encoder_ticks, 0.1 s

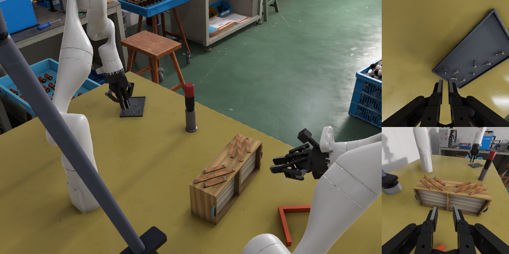R joints -20 46 -18 104 -45 73 -35, 417 -137 181, -31 84 -44, 94 35 0, 30. L joints -35 48 14 85 -23 62 155, 452 615 56, -2 -27 -96, 99 -10 0, 10. Camera -348 -544 945, 57 56 -60, 68 -73 -4
1819,2574,1849,3229,1534,2875,1653,30,1652,2600,2207,3015,1784,2759,3809,10

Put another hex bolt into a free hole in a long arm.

1819,2574,1849,3229,1534,2875,1653,30,1651,2607,2204,3017,1783,2750,3811,10
